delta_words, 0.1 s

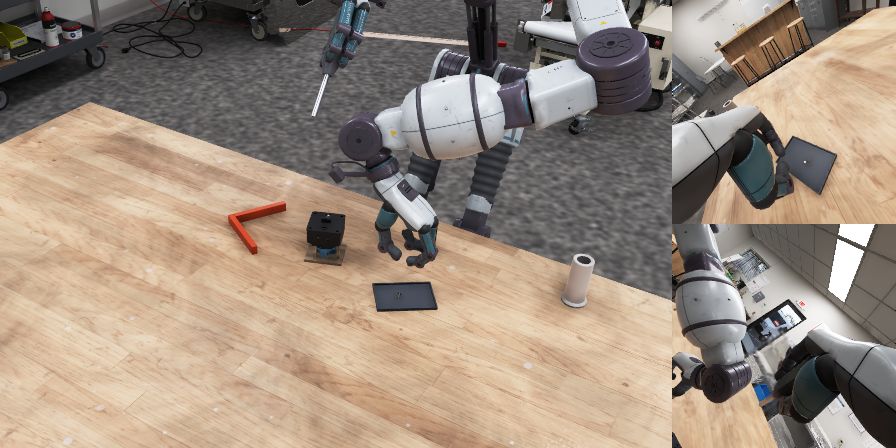R 11 541 1350, -30 73 -62, 26 -56 -79, 24, tips 13 34 152, 35 76 154, 9 80 155. L 152 876 1179, -2 100 -5, -87 0 50, 2, tips 24 -42 133, 27 -74 136, 9 -54 93. Base. Camera 1699, 1 56 83, 100 -3 0

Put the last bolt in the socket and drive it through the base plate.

R right 1 up 1 away 1 tipaway 0 close 15t505531490i497486495m499483493 L down 13 ccw 2 close 1t500499500m500500500 B500500500
